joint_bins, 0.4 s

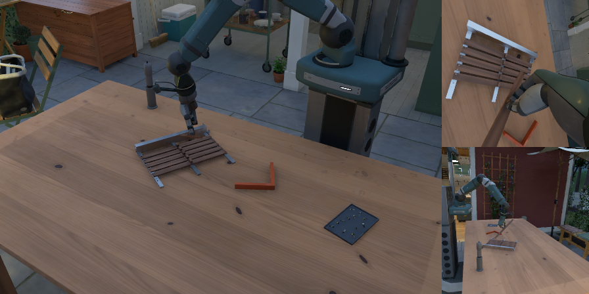R joints 32 49 90 53 108, 516 -255 155, 32 47 -82, -71 -45 -54, 0, tips 15 38 124, 16 54 125, 7 45 63. Torso joints 711. Base. Camera 1348 597 880, -63 -55 -55, -65 76 -1

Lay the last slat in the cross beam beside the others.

130 118 145 99 79 0 128 128 128 128 128 128 128 128 128 128 128 128 128
